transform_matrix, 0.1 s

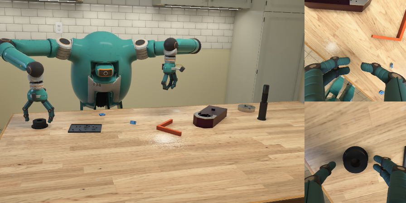R 499 -347 40, 0 0 -100, 27 96 0, 91, tips 0 -56 146, 12 52 147, -12 52 147. L 453 303 152, 0 1 -100, 70 -71 -1, 22, tips 0 20 130, 12 -19 130, -12 -19 130. Base. Camera 1914 -194 527, -92 26 -28, 26 97 4
right matrix: -0.964 0.265 -0.003 0.499 0.265 0.964 0.003 -0.347 0.004 0.002 -1.000 0.040; gripper: 0.091; thumb: 0.000 -0.056 0.146; index: 0.012 0.052 0.147; middle: -0.012 0.052 0.147
left matrix: 0.713 0.701 -0.002 0.453 0.701 -0.713 0.006 0.303 0.002 -0.006 -1.000 0.152; gripper: 0.022; thumb: 0.000 0.020 0.130; index: 0.012 -0.019 0.130; middle: -0.012 -0.019 0.130
base: 0.000 0.000 0.000

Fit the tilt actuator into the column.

right matrix: -0.964 0.266 -0.003 0.499 0.266 0.964 0.003 -0.347 0.003 0.002 -1.000 0.030; gripper: 0.089; thumb: 0.000 -0.058 0.146; index: 0.012 0.050 0.147; middle: -0.012 0.050 0.147
left matrix: 0.713 0.702 -0.002 0.453 0.702 -0.713 0.005 0.302 0.002 -0.005 -1.000 0.152; thumb: 0.000 0.021 0.130
